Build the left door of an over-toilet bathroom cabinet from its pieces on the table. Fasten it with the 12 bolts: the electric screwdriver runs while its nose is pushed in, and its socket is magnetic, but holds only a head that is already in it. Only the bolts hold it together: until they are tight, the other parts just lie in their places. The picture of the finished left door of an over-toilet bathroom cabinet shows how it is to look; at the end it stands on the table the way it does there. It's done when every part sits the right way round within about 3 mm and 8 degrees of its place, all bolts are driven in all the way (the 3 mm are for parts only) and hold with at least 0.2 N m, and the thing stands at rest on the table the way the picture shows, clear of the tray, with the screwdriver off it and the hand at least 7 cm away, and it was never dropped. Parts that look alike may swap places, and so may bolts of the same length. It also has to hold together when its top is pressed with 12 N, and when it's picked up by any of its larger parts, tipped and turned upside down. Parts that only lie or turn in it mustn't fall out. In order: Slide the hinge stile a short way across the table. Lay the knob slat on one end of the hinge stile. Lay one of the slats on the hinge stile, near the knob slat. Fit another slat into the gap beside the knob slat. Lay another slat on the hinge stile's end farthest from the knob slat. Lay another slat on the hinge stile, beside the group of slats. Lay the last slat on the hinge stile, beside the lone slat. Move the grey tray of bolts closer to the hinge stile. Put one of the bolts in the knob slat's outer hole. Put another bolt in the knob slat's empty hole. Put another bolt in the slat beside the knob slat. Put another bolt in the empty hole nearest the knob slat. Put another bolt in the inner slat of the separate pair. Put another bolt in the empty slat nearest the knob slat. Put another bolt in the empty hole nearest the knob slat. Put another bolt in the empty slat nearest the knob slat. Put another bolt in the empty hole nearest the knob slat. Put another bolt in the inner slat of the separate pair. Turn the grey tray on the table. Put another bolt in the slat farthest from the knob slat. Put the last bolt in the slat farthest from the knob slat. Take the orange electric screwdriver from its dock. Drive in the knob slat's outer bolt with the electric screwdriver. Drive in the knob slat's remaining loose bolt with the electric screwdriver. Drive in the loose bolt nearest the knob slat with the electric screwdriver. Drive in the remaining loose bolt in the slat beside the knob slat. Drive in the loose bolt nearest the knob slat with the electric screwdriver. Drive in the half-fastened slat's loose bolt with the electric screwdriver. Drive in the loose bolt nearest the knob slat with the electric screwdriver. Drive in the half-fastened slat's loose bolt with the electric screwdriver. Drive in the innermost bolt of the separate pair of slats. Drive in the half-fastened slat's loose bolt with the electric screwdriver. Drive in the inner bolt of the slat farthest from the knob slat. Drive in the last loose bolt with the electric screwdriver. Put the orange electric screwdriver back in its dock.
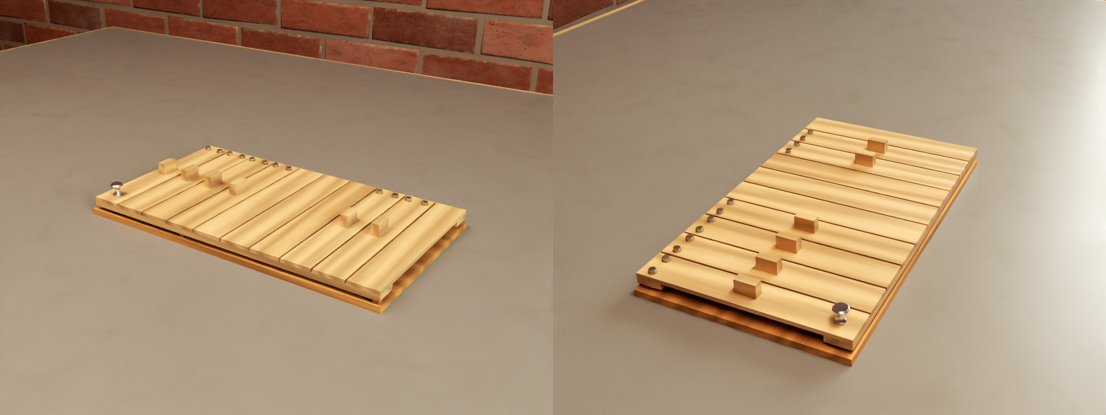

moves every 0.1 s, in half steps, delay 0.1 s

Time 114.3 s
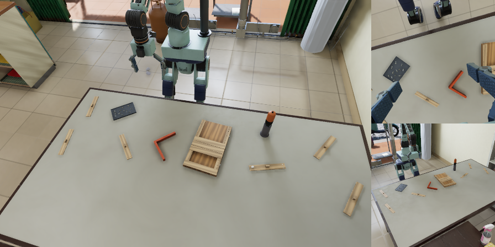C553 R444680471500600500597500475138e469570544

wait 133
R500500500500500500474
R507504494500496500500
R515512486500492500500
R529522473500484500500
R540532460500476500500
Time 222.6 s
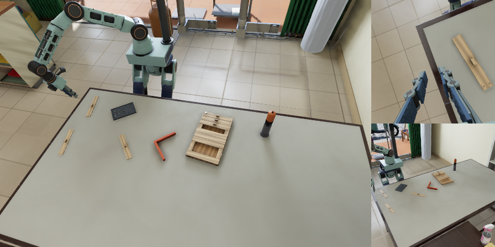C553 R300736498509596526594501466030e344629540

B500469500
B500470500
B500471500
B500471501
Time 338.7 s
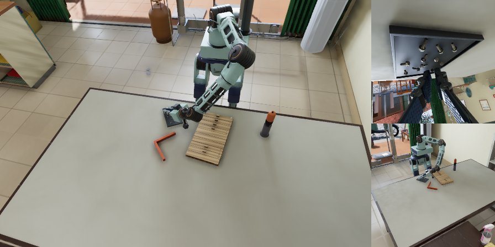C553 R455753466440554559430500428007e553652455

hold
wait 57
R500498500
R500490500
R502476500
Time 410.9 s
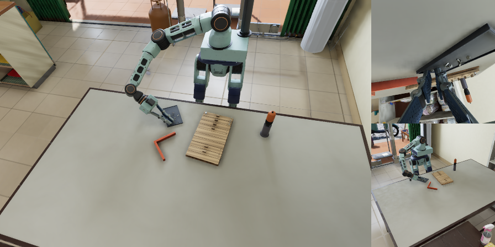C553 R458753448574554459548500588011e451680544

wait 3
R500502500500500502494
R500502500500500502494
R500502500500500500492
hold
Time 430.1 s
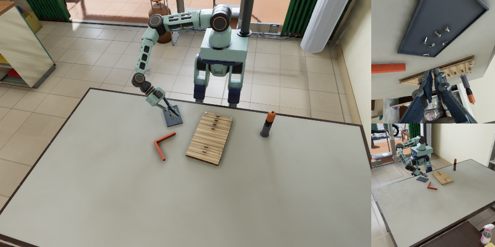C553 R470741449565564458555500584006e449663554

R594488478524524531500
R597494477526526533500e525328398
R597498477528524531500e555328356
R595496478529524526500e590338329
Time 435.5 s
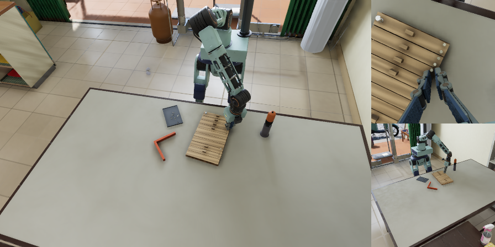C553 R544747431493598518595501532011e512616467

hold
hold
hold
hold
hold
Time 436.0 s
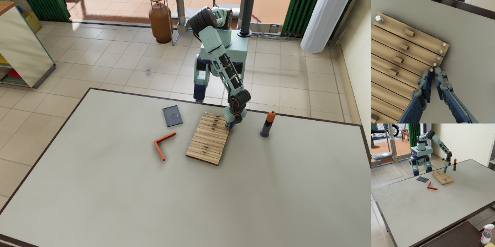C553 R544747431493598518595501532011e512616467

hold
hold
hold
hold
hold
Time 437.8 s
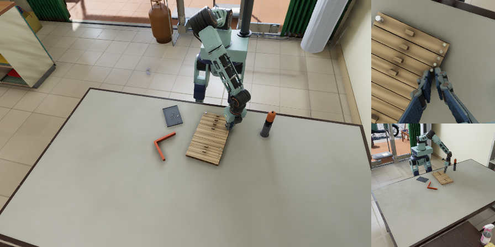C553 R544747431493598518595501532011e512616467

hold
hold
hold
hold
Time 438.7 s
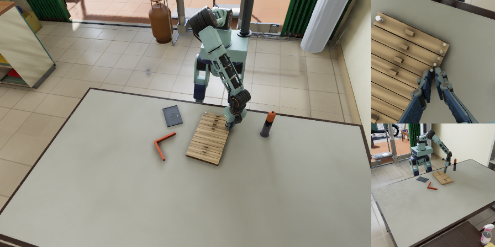C553 R544747431493598518595501532011e512616467

hold
hold
hold
hold
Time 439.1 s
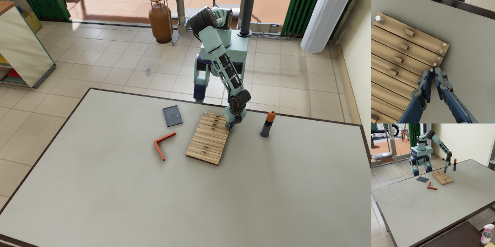C553 R544747431493598518595501532011e512616467

hold
hold
hold
hold
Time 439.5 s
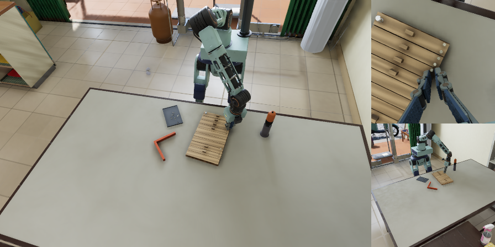C553 R544747431493598518595501532011e512616467

hold
hold
hold
hold
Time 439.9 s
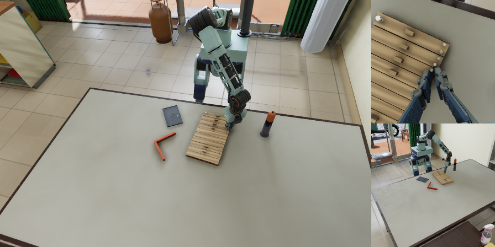C553 R544747431493598518595501532011e512616467

hold
hold
hold
hold
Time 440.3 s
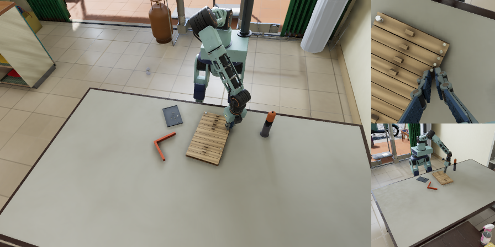C553 R544747431493598518595501532011e512616467

hold
hold
hold
hold
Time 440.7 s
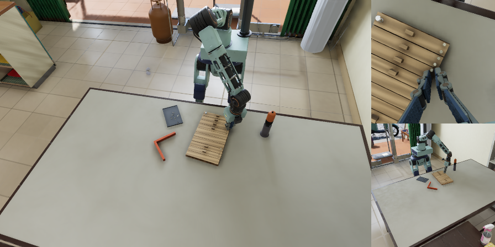C553 R544747431493598518595501532011e512616467

hold
hold
hold
hold
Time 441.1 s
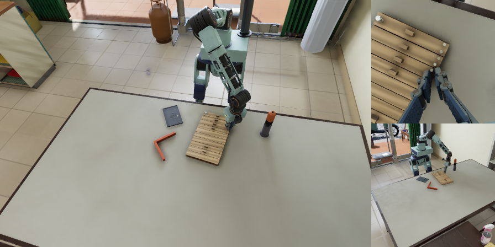C553 R544747431493598518595501532011e512616467

hold
hold
hold
hold
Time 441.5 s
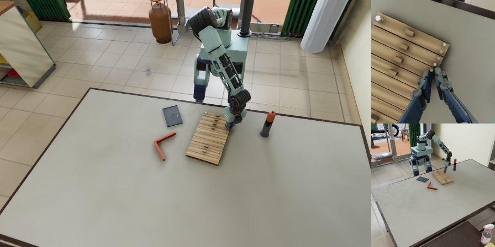C553 R544747431493598518595501532011e512616467

hold
hold
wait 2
R500498500
R500492500
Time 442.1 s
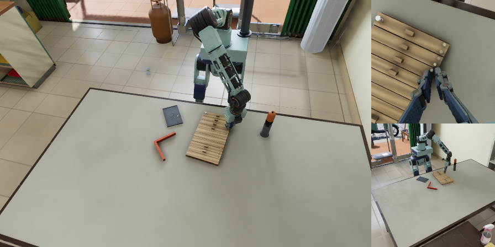C553 R544747431493598518595501532011e512616467

R497484503500498500500
R489476507498496500500
R478470509496492499500
R466468512493486496500
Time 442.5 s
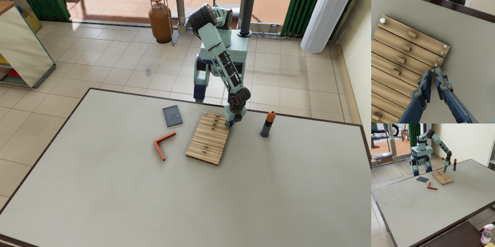C553 R543744432493598517594501533011e511613469

R449474520488480493500
R431484530484474491500
R418492537481470490500e432460569
R410494544481466488500
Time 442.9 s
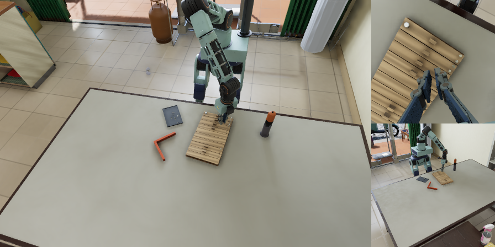C553 R532739436495600507588501547011e502604479

R407496548482464486500
R407498550484464485500
R404500547484464483500e391518614
R402498545483464481500
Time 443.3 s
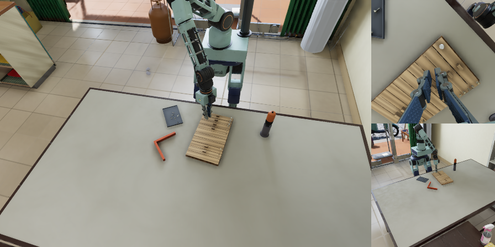C553 R509738447507599491570501571011e478600505

R397498544485464481500
R398498540487464480500
R396498539489462478500
R398498538491464478500e438610615
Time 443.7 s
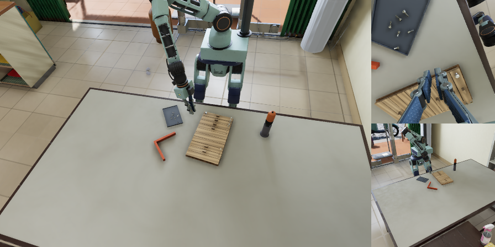C553 R489738455523596485551501586011e460611529

R408504536493466479500
R421510533494470481500
R436514525496476484500
R451514520497482488500
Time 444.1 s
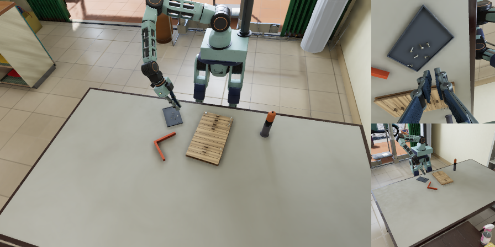C553 R467738464544589488526501597011e450636549

R470512513499488494500
R483510508501494498500
R494506501
hold
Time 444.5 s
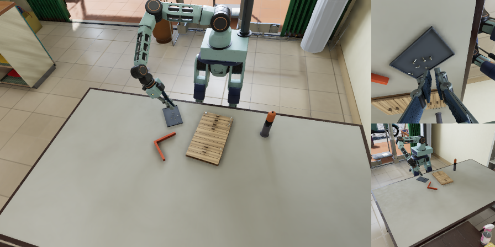C553 R461741466549587490518501598011e449640549

hold
hold
hold
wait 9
R498502500500500498500
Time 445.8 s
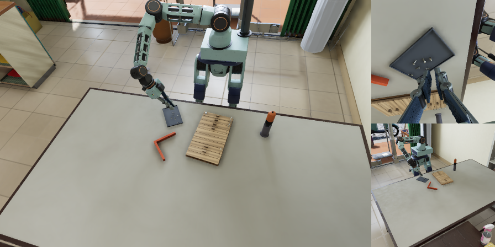C553 R461741466548587491519500598011e449640548

R496504501498500492500
R494510501496500484500
R491516504495500477500
R489522505495500468500
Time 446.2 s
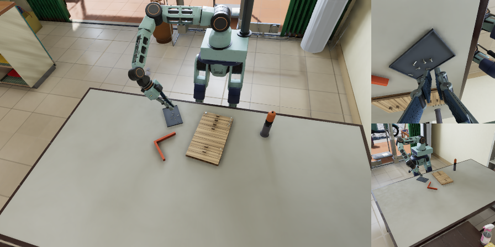C553 R460743466555582489518501598011e448644548

R486528503493500461500
R485530499493498461500
R489528498494498466500
R495522497497500476500
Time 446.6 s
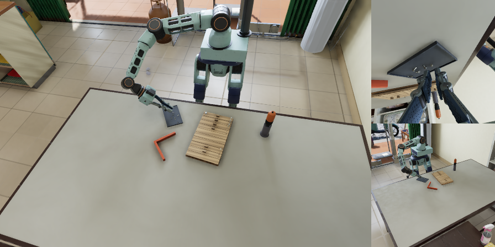C553 R457749467578561485518501598011e449667541

R500518500499500486500
R502514501499500494500
R506510501
R508504500
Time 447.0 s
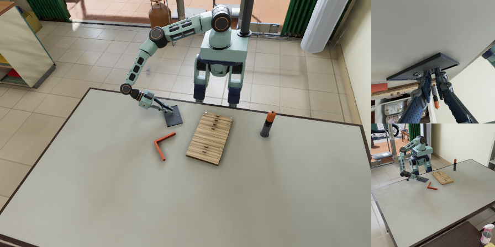C553 R458752467582555484519501598011e450673538

R510502500
R510502498e500504508
R508500498
R506500499
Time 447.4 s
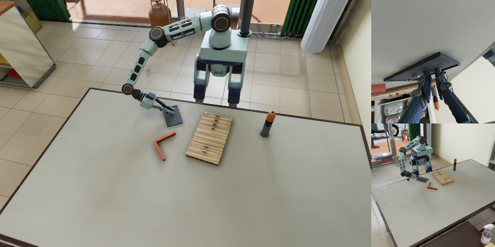C553 R460753467582555484518501598011e450673540

R502502500
hold
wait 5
R500502500500500500489
hold
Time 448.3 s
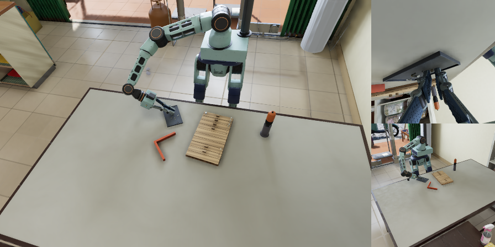C553 R460753466582555484518501598011e450673540

hold
hold
hold
hold
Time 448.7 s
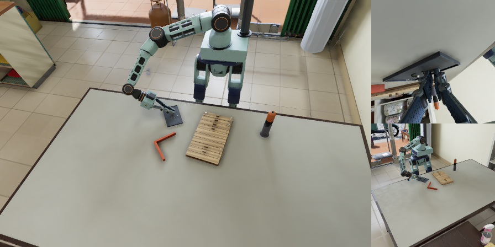C553 R460753467582555484518501598006e450673540

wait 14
R500498500
R500494500
R501482498
R501468496
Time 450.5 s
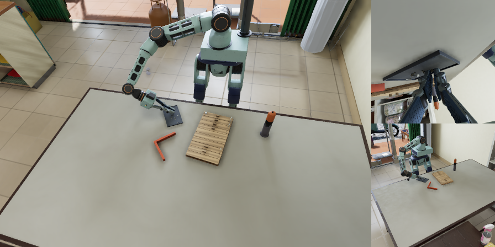C553 R460751466582555484519501598006e449672541

R505458495501502504500
R518456490502508508500
R535458482503514514500
R556468475505520521500e498434554
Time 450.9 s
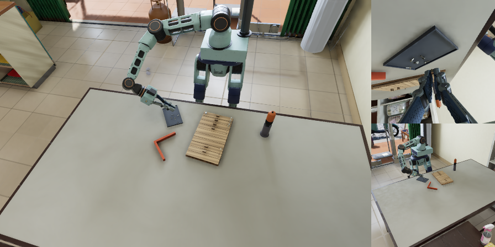C553 R464742464577561481524500597006e448662547

R572480467508526527500
R586490462512532532500
R597496459514534536500
R599496458516536535500
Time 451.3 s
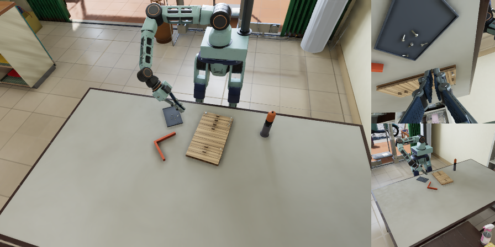C553 R482739456555579473544500590006e449640551

R597496457520536532500e548344380
R592496456521532530500
R589496457521530528500e608366329
R583494458522530526500e620398345
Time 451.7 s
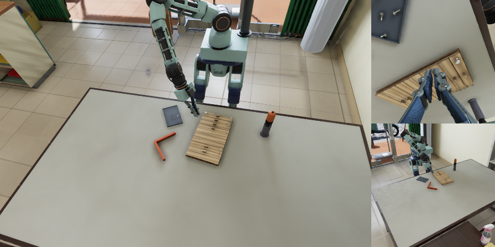C553 R503738447528593475565500576006e465608520

R583494458524530523500e629428359
R584494454526532523500e635454372
R587496451528534524500
R589502451530534522500e611512394
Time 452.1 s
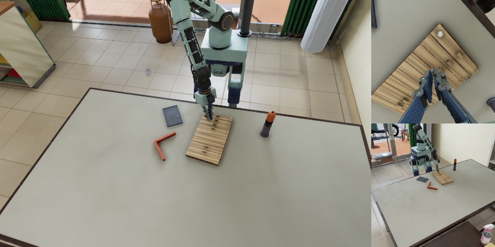C553 R521737437507599490582500558006e493597491

R589506449532532521500
R578510455528530516500
R566514464524524513500
R547518475516518509500
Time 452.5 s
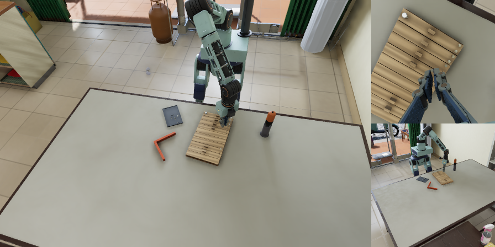C553 R539739428494599512592500538006e511608472

R529522483511512504500
R514522491506506501500
R505516497e500518490
R502510500498500500500
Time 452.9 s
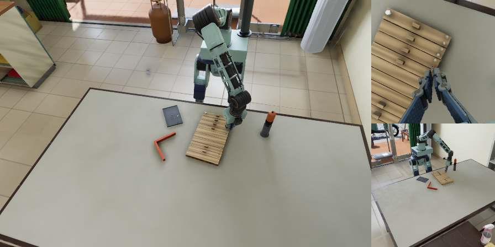C553 R543743425493598519595500533006e515614467

hold
hold
hold
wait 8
R499504504
